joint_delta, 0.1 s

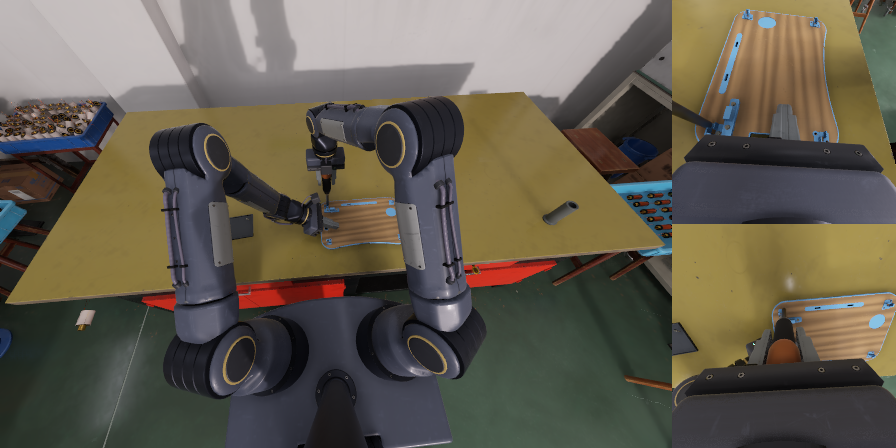R joints -32 53 -16 73 -7 63 25, 545 -19 152, 1 0 -100, 0 -100 0, 34. L joints -12 59 -10 104 75 41 29, 444 -38 26, 0 -78 -63, -100 -1 0, 0. Torso joints 481. Base. Camera 39 -6 719, 51 -5 -86, -9 -100 0

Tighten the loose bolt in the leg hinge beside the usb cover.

R500499499503500498501490 L498505499499500494501500 B500500500
